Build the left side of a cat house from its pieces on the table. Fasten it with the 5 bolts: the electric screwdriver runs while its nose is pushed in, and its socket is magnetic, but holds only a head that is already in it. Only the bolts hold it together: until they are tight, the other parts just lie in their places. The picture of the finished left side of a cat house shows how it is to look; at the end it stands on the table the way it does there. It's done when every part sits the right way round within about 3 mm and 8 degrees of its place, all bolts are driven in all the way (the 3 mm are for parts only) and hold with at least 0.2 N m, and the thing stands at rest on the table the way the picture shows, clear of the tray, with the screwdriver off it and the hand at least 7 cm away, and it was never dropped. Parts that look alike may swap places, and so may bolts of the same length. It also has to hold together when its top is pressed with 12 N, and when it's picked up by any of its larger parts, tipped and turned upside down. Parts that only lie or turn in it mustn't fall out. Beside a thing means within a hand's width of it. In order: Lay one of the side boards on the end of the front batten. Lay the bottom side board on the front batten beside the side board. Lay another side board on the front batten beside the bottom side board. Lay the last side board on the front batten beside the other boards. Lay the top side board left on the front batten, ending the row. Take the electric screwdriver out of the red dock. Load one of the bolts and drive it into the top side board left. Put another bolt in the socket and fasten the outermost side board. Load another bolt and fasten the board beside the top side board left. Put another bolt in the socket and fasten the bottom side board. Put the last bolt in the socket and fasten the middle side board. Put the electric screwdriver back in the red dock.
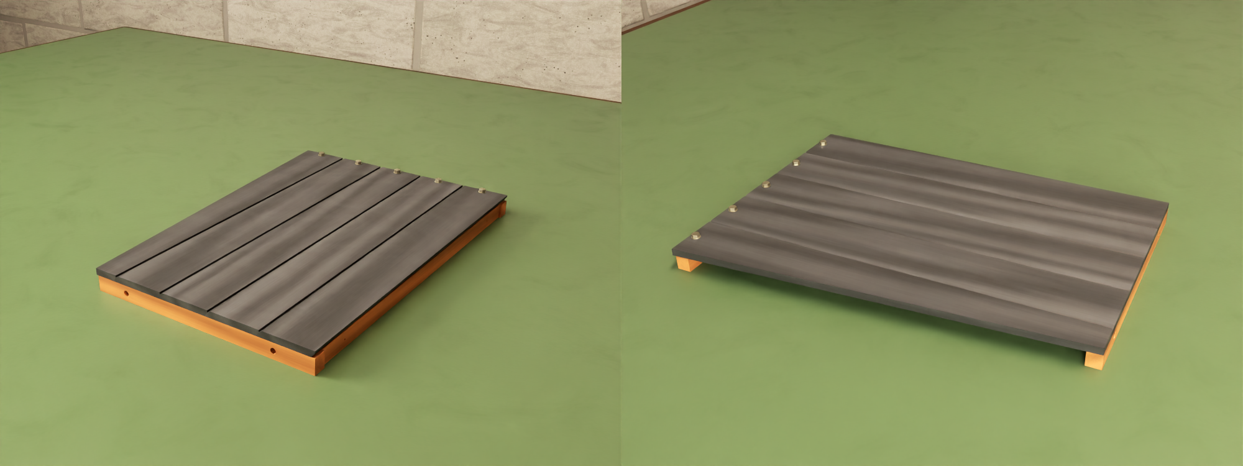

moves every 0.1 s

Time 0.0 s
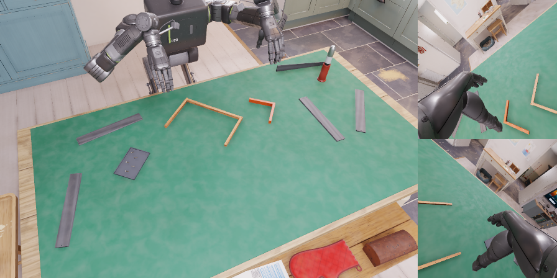C550 R457700491500600500539500408096t515488623i521606624m504606625r487607622l472604602e385699512 L557683512499600500462499592096t515512623i521394624m504394625r487393622l472396602e578688584

R500499501 L500499501
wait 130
R499495502e498495501 L499495502
R499489502e494485504 L499489503
R499481503499500500500e491474508 L499480503499500500500e492489498
R499474503e491467510 L499474503
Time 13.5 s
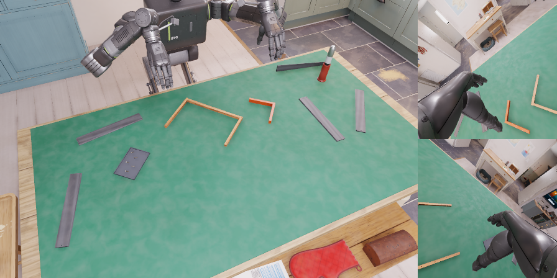C550 R457694491500600499539499408096t515488623i521606624m504606625r487607622l472604602e384693514 L557677512499600500462500592096t515512623i521394624m504394625r487393622l472396602e576685584

R499470503e492463511 L498471503
R499468501e493460511 L499468502
R500465500e493458512 L500465500e487471500
R500464500e495457512 L500464499e486471499
R500464500e496458511 L500465500e487470500
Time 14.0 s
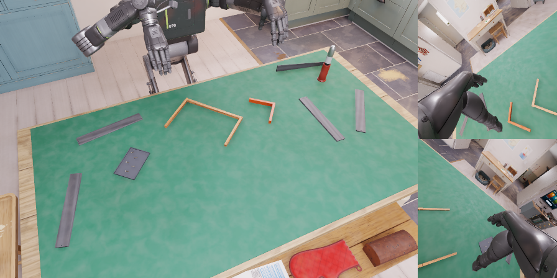C550 R457678492500600499539500408096t515488623i521606624m504606625r487607622l472604602e380673519 L557661512499600500462500592096t515512623i521394624m504394625r487393622l472396602e571671585

R500466500e496461510 L501466500e489469502
R500471501e497466509 L500471501e489473501
R501475500e498471507 L501476500
R501481500e499478505 L500482500e491485499
R501489500 L501489500
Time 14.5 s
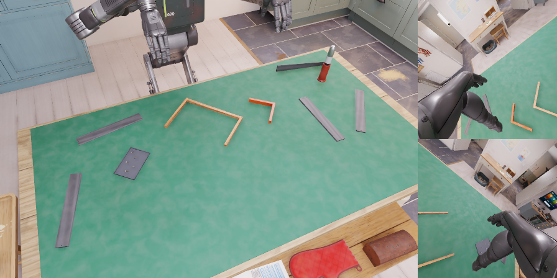C550 R457665491500600499539499408096t515488623i521606624m504606625r487607622l472604602e379656523 L557648512499600500462500592096t515512623i521394624m504394625r487393622l472396602e567658585

Re499493502 L500496500e492500496
R500499501501500500500
R500496501 L499497501500500500500
hold
hold
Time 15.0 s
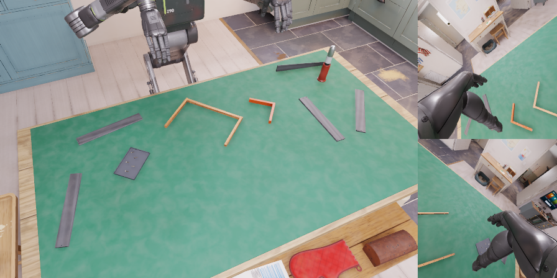C550 R457665491500600500539500408096t515488623i521606624m504606625r487607622l472604602e379654523 L557649512499600500462499592096t515512623i521394624m504394625r487393622l472396602e566658584

L500497502
hold
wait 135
Ri501500500r500492501l500499501
Ri502500500m501500500r500462496l502480507
Rm502500500r502437471l505448498
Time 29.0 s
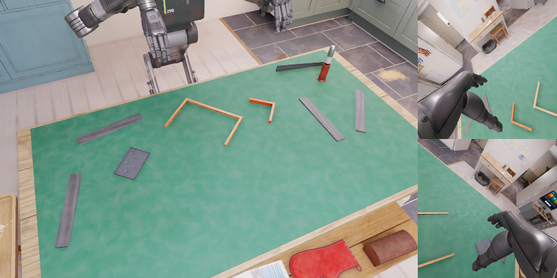C550 R457665491500600500539500408096t515488623i522605624m504606625r487593623l472599605e379654523 L557648512499600500462499592096t515512623i521394624m504394625r487393622l472396602e566658584

Ri502500500r502447450l507438471
Rr502474452l505459452
Rr501496473l502487464
Rl500500483
hold
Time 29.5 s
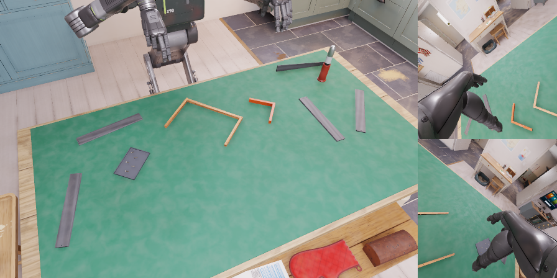C550 R457665491500600500539500408096t515488623i524605624m506606625r490540567l478538563e379654523 L557648512499600500462499592096t515512623i521394624m504394625r487393622l472396602e566658584

Rr500500499l500501497
Rl501500498
Rl501501499 Li501500500r500505501
Lm501500500r500528499l501515506
Li502500500m502500500r501560478l505546502
Lr502558452l507563477
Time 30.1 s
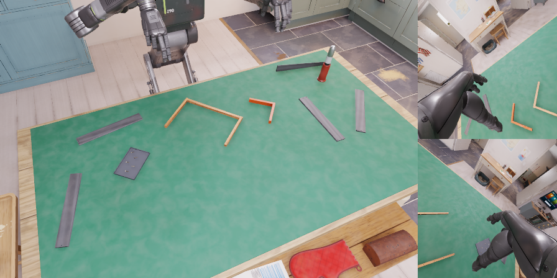C550 R457665491500600500539500408096t515488623i524605624m506606625r490540566l479539560e379654523 L557648512499600500462499592096t515512623i522395624m505394625r486427619l473415609e566658584

Lr504533448l506546454
Lr502507467l504518458
Ll500500480
Lr500500498l501500497
Lr500500499l501500498
hold
R502500503500500499500 Ll500499497
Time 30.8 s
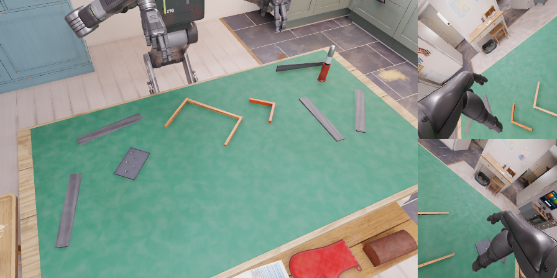C550 R457665491500600500539500408096t515488623i524605624m506606625r490540566l479539560e379654523 L557648512499600500462499592096t515512623i523394624m506394625r490460566l479461561e566658584

R506502505502499496500
R511504508505498493500
R515506511507497490500
R520508515510497487500
R524508519513497483500
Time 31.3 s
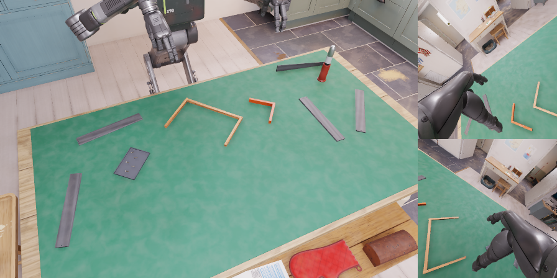C550 R464668495513599509542503410096t515488623i524605624m506606625r490540566l479539560e379658523 L557648512499600500462499592096t515512623i523394624m506394625r490460566l479461560e566658584

R528506524517497480500e497516500
R529503528520497477500
R530499531524498475500
R529492533527499473500
R527485534532499471500e495527504
